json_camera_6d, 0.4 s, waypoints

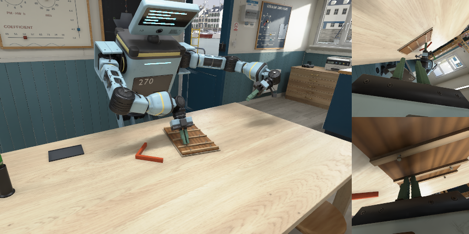R 52 127 1106, 23 95 -18, 94 -17 29, 6. L 441 -114 1306, -78 62 -10, -9 -27 -96, 28. Base. Camera 1321, 3 -93 -37
{"right": {"position": [0.052, 0.127, 1.106], "rotation": [-0.246, 0.240, 0.939, 0.941, -0.175, 0.291], "gripper": 0.006}, "left": {"position": [0.441, -0.114, 1.306], "rotation": [0.620, 0.736, -0.272, -0.095, -0.273, -0.957], "gripper": 0.028}, "base": [0.000, 0.000, 0.000]}

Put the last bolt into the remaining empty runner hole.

{"right": {"position": [0.050, 0.125, 1.106], "rotation": [-0.246, 0.240, 0.939, 0.940, -0.176, 0.291], "gripper": 0.000}, "left": {"position": [0.441, -0.114, 1.306], "rotation": [0.620, 0.736, -0.272, -0.095, -0.274, -0.957], "gripper": 0.028}, "base": [0.000, 0.000, 0.000]}
